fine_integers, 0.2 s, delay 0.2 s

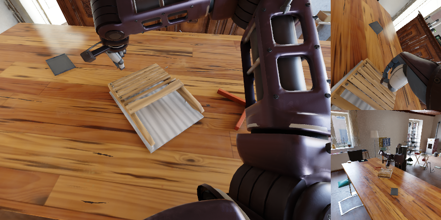R 533 -56 145, 4 -17 -98, 97 23 0, 0, tips 15 34 90, 16 45 91, 5 37 57, -8 35 51, -17 34 46. Base. Head -24 53. Camera 119 -31 433, 55 -24 -80, -41 -91 0
53256,-5619,14454,18575,23560,-1607,0,1499,3382,8969,1582,4494,9078,535,3706,5665,-799,3504,5063,-1746,3374,4604,0,0,0,-4190,9263

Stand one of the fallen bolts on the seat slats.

52275,-5173,14119,18524,23283,-1872,0,1504,3553,8910,1591,4323,8997,528,3725,5609,-800,3502,5057,-1724,3376,4619,7,13,1,-4188,9263
